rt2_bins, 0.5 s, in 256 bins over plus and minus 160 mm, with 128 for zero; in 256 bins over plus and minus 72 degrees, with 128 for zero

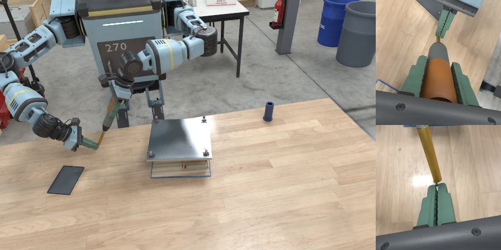R 473 -186 109, -6 71 -70, 100 9 1, 2. L 467 -86 268, 5 -49 -87, -98 -19 5, 34. Base. Camera 1445 56 927, -77 12 -62, 18 98 -4

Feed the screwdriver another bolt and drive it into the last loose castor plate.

0 128 128 128 128 128 128 254 128 128 128 131 153 173 253 128 128 128
